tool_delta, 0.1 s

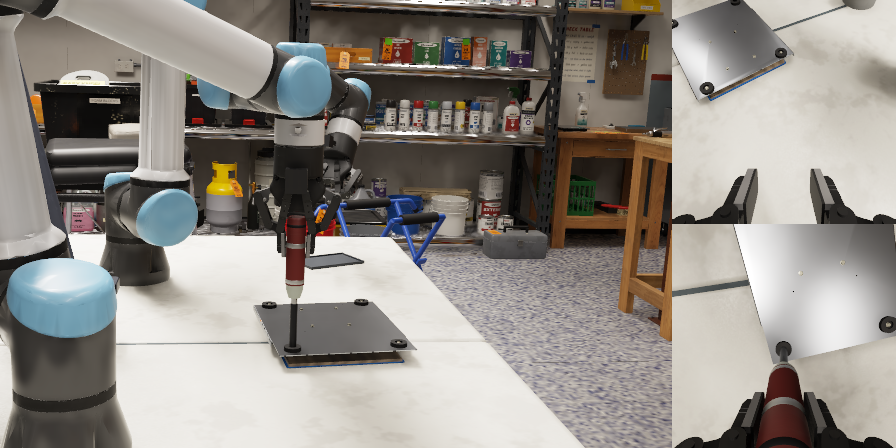R -51 283 1278, 0 100 0, 100 0 -1, 32. L -13 304 1777, -21 79 -58, -94 0 34, 40. Camera 485, 1 19 98, 100 -4 0

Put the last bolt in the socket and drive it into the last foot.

R499499491500500500490 L500500500
